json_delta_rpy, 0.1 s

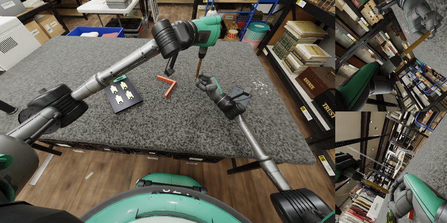R 550 -61 163, 5 97 25, 100 -6 3, 0, tips 18 41 106, 19 53 107, 7 45 63, -10 43 56, -22 42 51. L 613 -70 331, 100 -7 -6, 8 99 15, 0, tips 34 -64 103, 20 -39 66, 6 -38 66, -9 -34 63, -21 -32 60. Base. Camera 137 8 509, 55 7 -83, 10 -99 -1

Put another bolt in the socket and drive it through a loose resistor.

{"right": {"position": {"x": 0.4, "y": -0.4, "z": 0.1}, "rotation": {"roll": 0.0, "pitch": 0.0, "yaw": -0.6}}}
